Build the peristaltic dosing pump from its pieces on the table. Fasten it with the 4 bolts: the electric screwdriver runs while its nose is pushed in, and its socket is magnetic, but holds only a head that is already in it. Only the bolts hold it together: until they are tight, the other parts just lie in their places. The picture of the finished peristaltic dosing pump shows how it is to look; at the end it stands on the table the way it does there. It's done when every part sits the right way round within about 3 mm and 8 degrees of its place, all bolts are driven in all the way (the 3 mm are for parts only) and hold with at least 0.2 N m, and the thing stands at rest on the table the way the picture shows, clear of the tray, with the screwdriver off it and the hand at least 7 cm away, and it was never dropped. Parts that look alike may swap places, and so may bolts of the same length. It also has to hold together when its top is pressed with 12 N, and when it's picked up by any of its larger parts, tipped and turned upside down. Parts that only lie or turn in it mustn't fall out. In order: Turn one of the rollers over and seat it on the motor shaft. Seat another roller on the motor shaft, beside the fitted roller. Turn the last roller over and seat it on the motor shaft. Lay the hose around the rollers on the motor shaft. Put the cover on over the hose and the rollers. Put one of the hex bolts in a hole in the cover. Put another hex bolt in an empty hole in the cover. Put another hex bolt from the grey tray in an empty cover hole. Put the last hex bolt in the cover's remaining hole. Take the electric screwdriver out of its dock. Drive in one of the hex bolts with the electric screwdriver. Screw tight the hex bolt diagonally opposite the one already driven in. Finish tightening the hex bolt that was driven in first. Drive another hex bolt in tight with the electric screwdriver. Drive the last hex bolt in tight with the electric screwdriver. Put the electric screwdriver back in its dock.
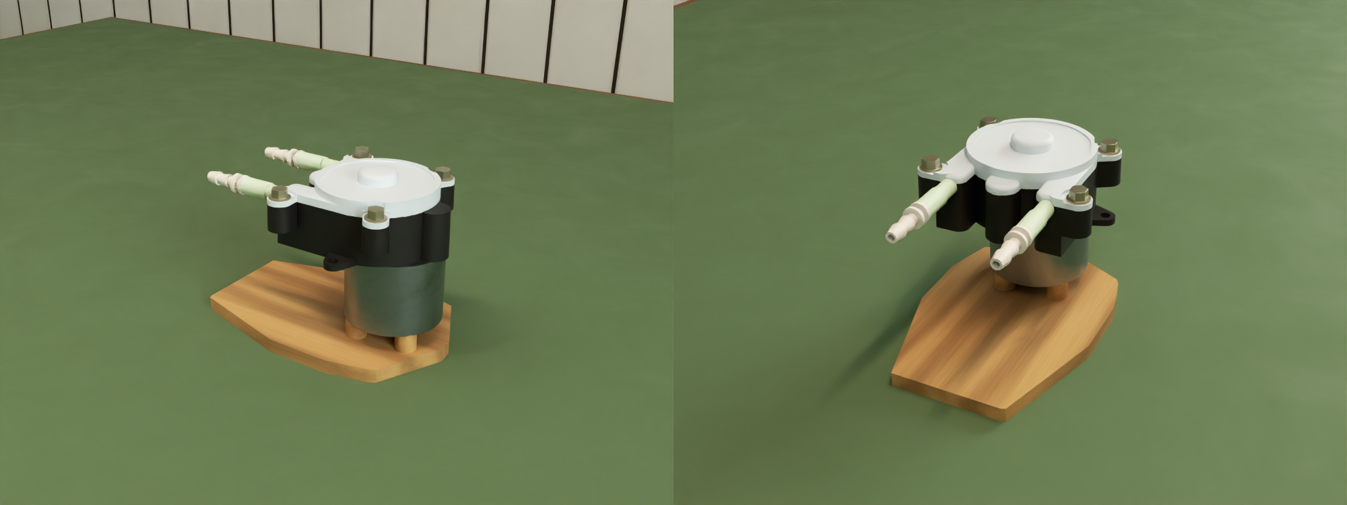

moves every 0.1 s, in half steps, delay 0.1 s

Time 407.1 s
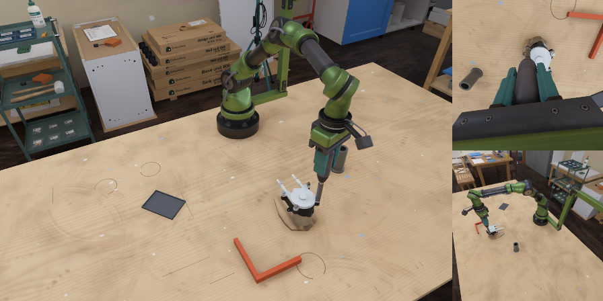C541 R555645398500600500424500435032e537587474

hold
hold
hold
R500508500
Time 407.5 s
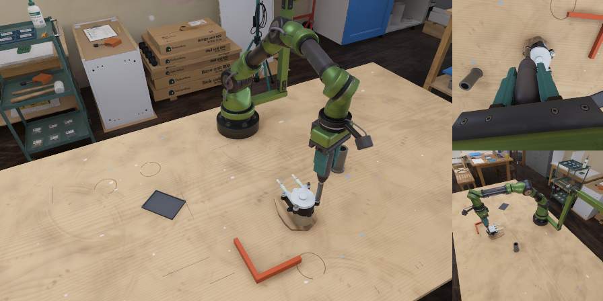C541 R555645398500600500424500435032e537587474

R500512500
R500514500
R500514500
R500512500
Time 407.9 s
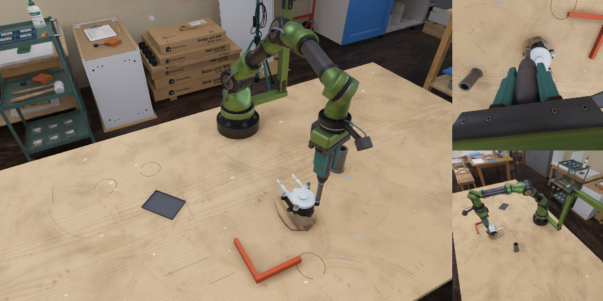C541 R555645398500600500424501435032e538587474

R500512500
hold
hold
R500508500
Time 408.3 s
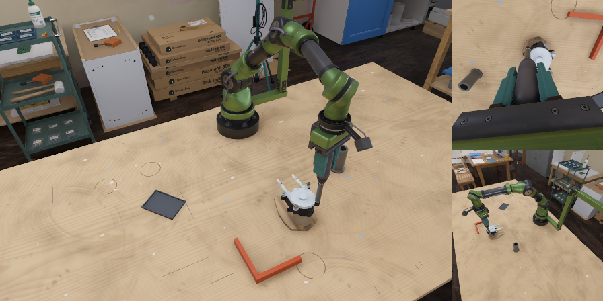C541 R555646398500600500424500435032e538587474

R500506500
R500500500
R500498500
R500500500
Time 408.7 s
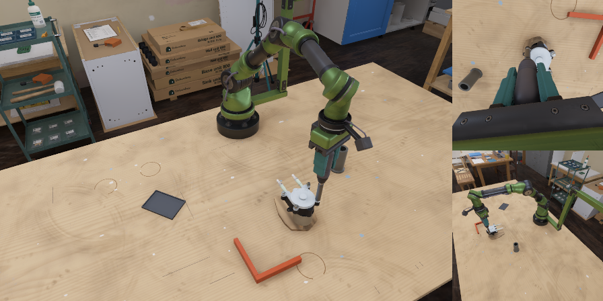C541 R555645398500600500424500435032e538587474

hold
hold
hold
hold
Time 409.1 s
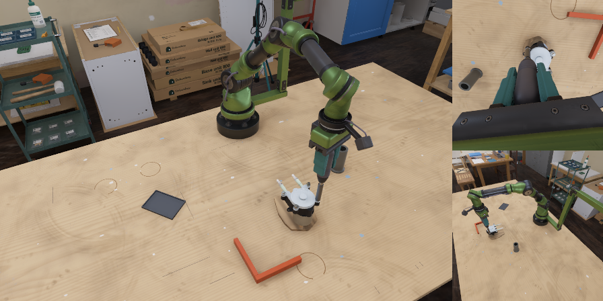C541 R555645398500600500424500435032e538587474

hold
hold
hold
hold
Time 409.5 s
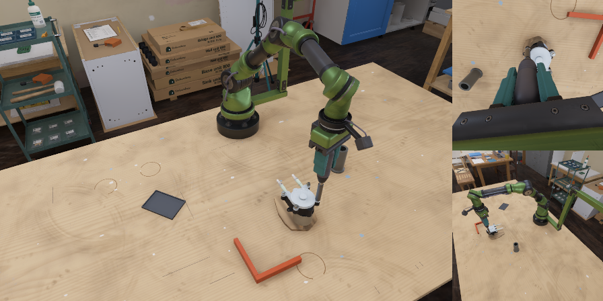C541 R555645398500600500424500435032e538587474

hold
hold
hold
hold
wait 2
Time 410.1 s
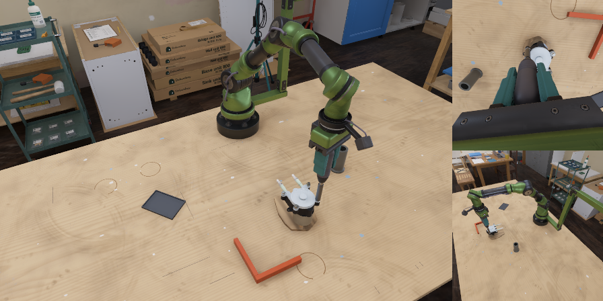C541 R555645398500600500424500435032e538587474

hold
hold
hold
hold
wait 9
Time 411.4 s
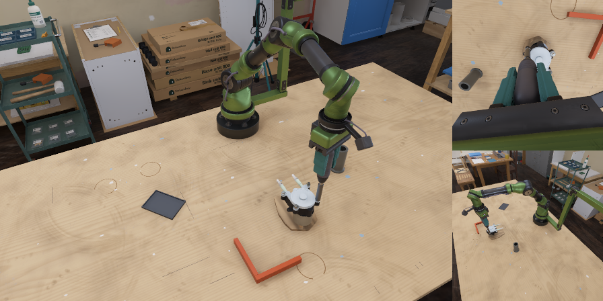C541 R555645398500600500424500435032e538587474

hold
hold
hold
hold
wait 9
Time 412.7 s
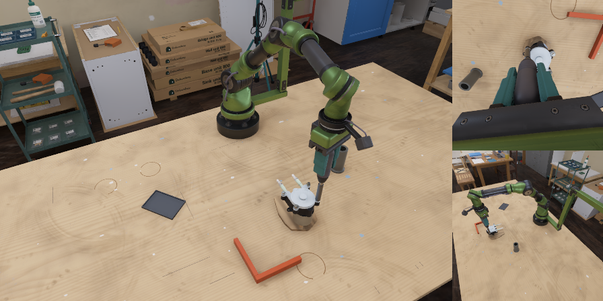C541 R555645398500600500424500435032e538587474

hold
hold
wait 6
R500496500
R502484499
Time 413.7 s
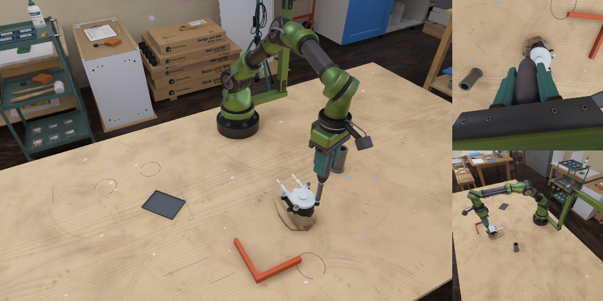C541 R555645398500600500424500435032e538587474

R496472500
R483470506
R461480510
R435492517
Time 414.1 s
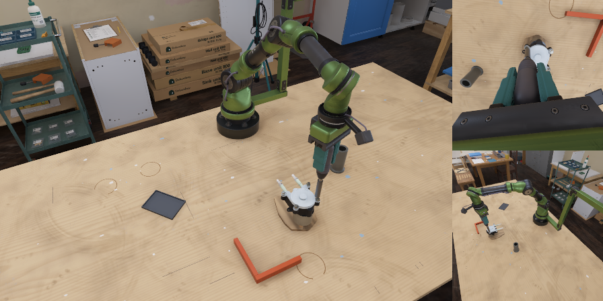C541 R554641399500600500424500435032e536586475

R421498521
R421498521
R434500515
R459506509
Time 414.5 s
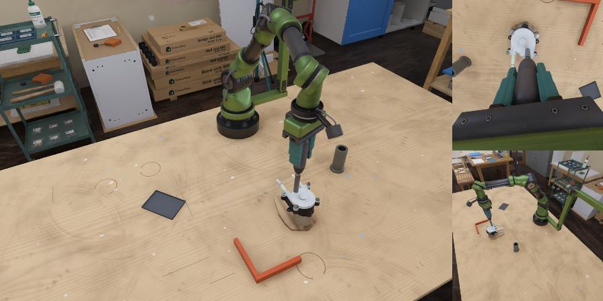C541 R538640403501600500424501435032e530579480

R480510506
R492508503
R499504498
R502504499
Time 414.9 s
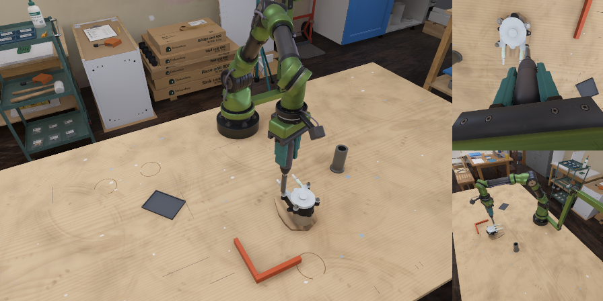C541 R532642404500600500424500435032e528577482

R502504499
R504504502
R504506502
R505506504
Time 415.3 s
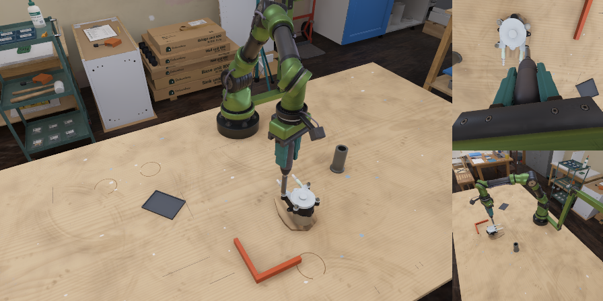C541 R533642404500600500424500435032e528578482

hold
R503506501
R501508502
R501510502
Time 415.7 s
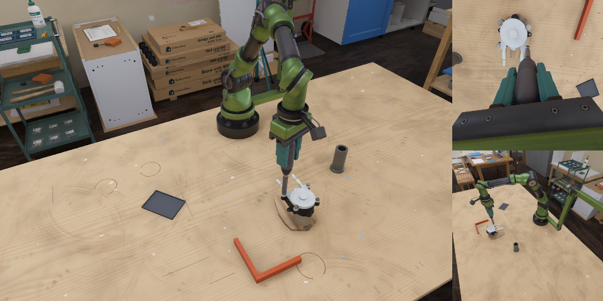C541 R533643404500600500424500435032e528578482

R500506500
R500508500
hold
R500506500
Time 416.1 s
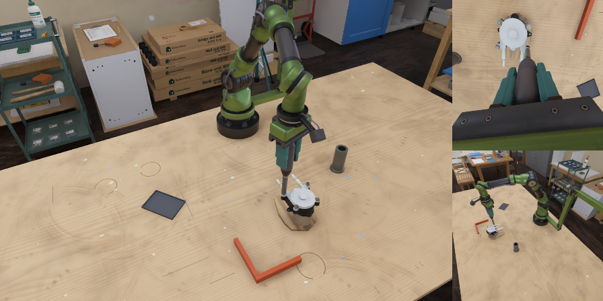C541 R533644404500600500424500435032e528578481

hold
hold
hold
hold
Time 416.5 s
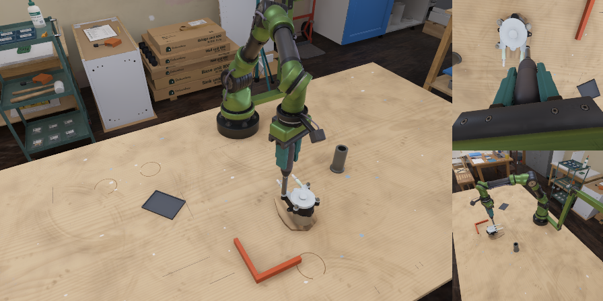C541 R533644404500600500424500435032e528578481

R500506500
R500510500
R500512500
hold
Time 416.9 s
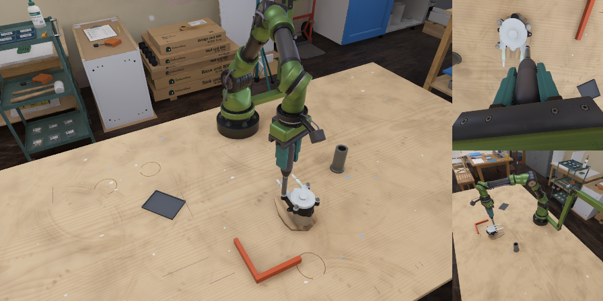C541 R533644404500600500424500435032e528578481

hold
R500510500
hold
R500510500
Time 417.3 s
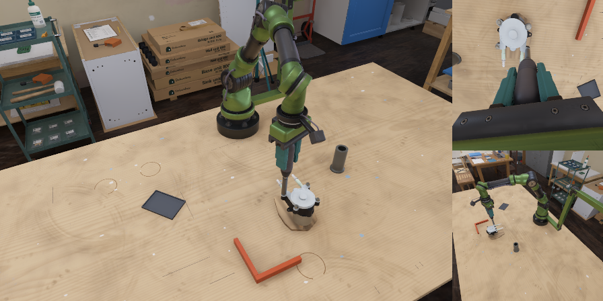C541 R533645404500600500424500435032e528578481

hold
R500510500
hold
R500510500
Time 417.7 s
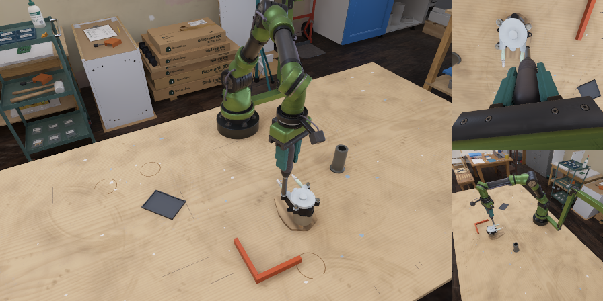C541 R533645404500600500424501435032e528578481

R503510501
hold
R503510501
R503512501
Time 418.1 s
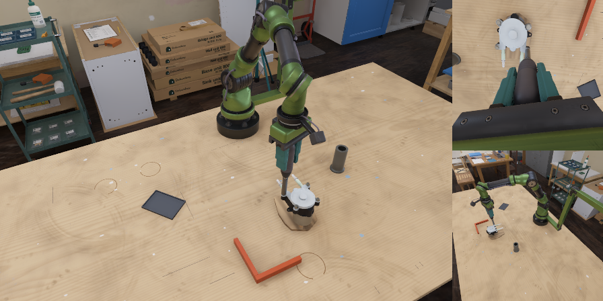C541 R533645404500600500424500435032e529578481

R504512500
hold
hold
R503512501
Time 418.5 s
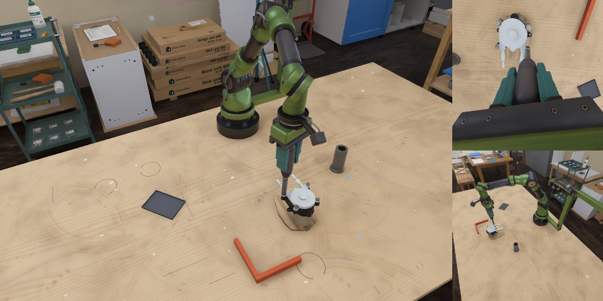C541 R533646404499600501424500435032e529578481

hold
R503512501
hold
R503512501
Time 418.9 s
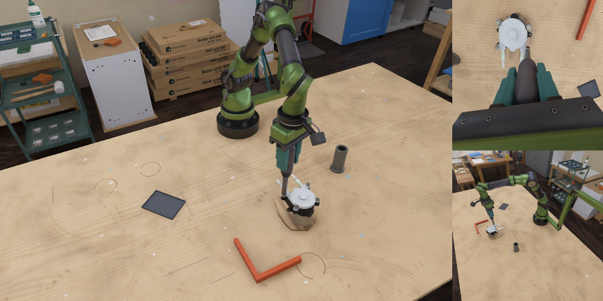C541 R533646404500600500424500435032e529578481

R504514500
hold
hold
R503514501
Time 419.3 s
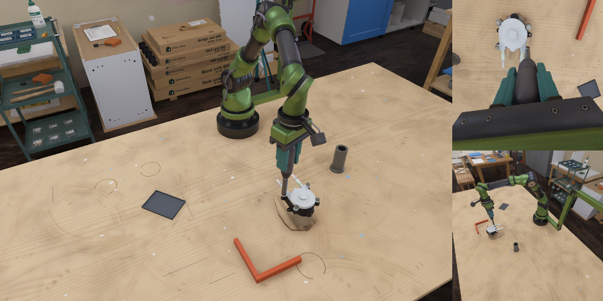C541 R533646404499600501424500435032e529578481

hold
R503514501
hold
hold
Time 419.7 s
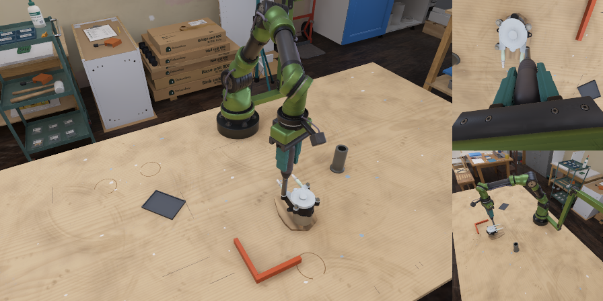C541 R533646404500600500424500435032e529578481

R503516501
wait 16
R503510501
R502500499
R502486499
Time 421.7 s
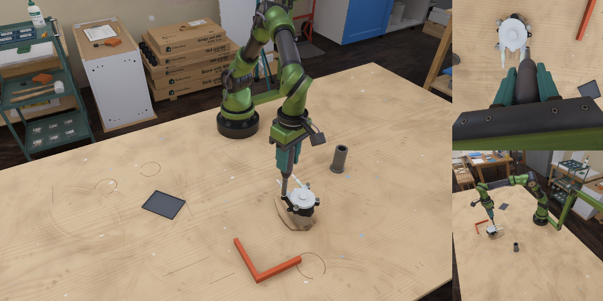C541 R533646404500600500424500435032e529578481

R502478499
R505472497
R512474497
R525482494
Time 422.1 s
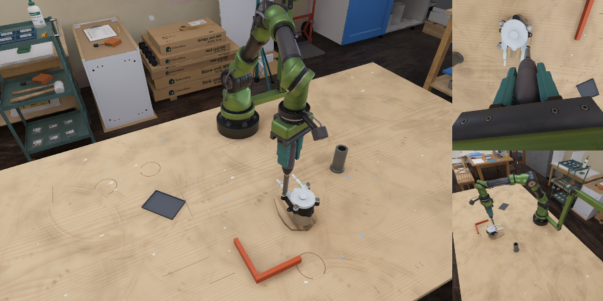C541 R534641404500600500424500435032e528578481

R546492487
R565498483
R573500481
R567502482
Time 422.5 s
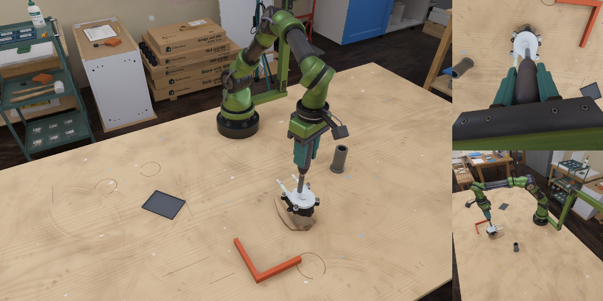C541 R545640401500600501424500435032e532581478

R553504486
R534506490
R517510497
R506510499
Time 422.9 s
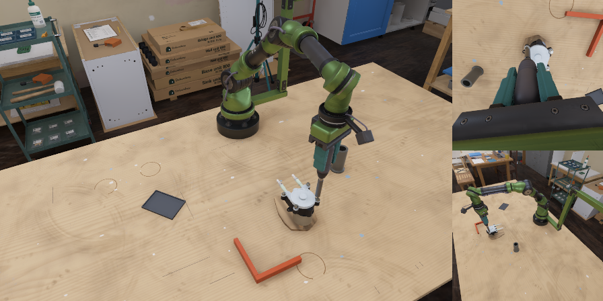C541 R555641398500600501424500435032e537587474

R500508500
R498506501
R500506500
R500506500
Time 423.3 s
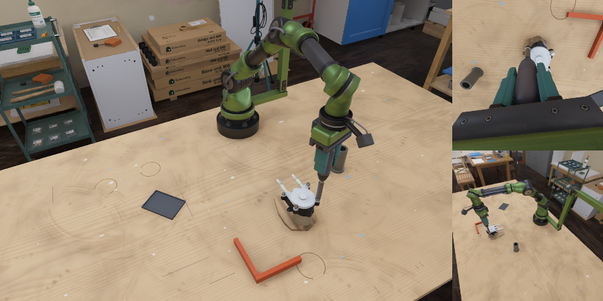C541 R556644398500600500424500435032e537587474

R500506500
R498508501
R498510501
R499510498
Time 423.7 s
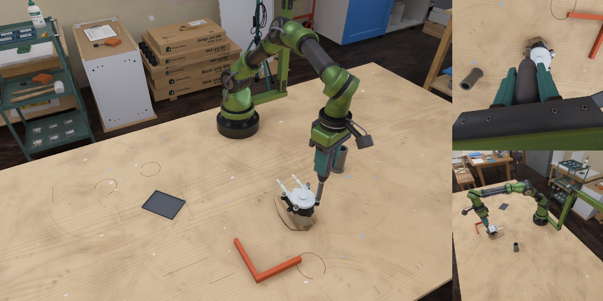C541 R556644398501600500424500435032e537587474

R499510498
hold
hold
R500506500
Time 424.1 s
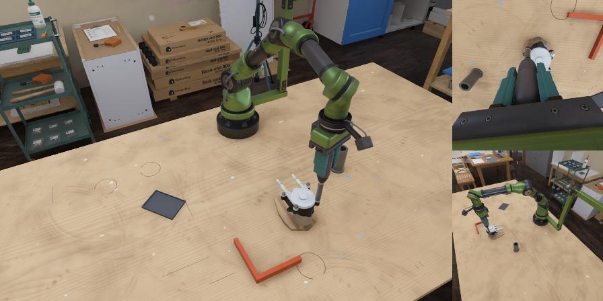C541 R556645398500600500424501435032e537587474

hold
hold
hold
R497508499
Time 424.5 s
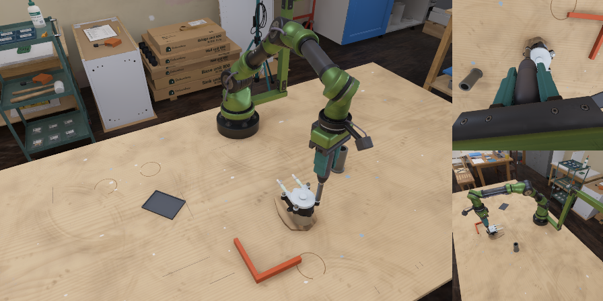C541 R556645398500600500424500435032e538587474

R497514499
R496516500
R497516499
R497516499
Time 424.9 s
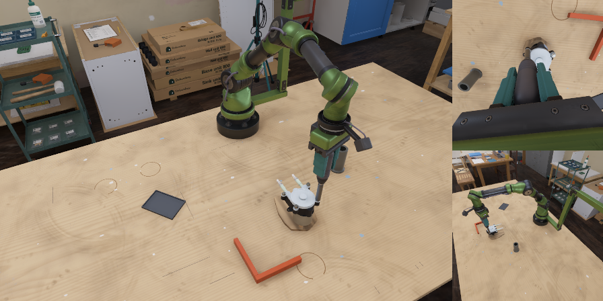C541 R555646398501600500424501434032e537587474

hold
hold
hold
hold
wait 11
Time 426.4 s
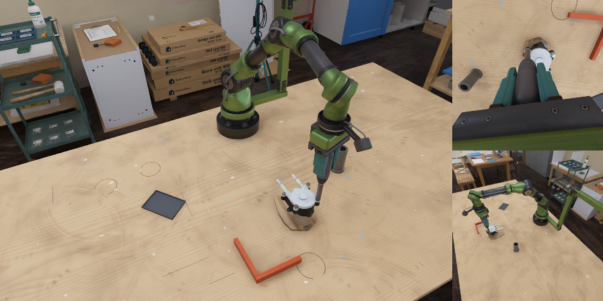C541 R555646398501600500424501435032e537587474

R497512499
R499502498
R500490500
R500484500
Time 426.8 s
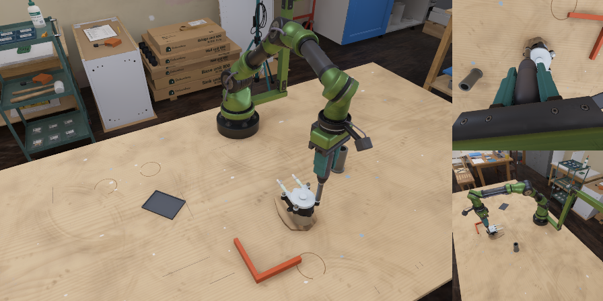C541 R555645398501600500424501435032e537587474

R497476499
R489472497
R479480492
R460490485
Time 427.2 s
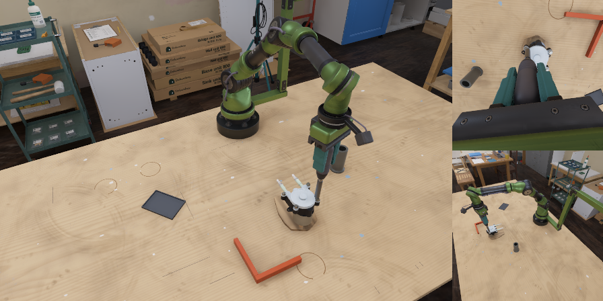C541 R554641398500600500424500435032e537587474

R447498479
R444500478
R452502480
R468504487
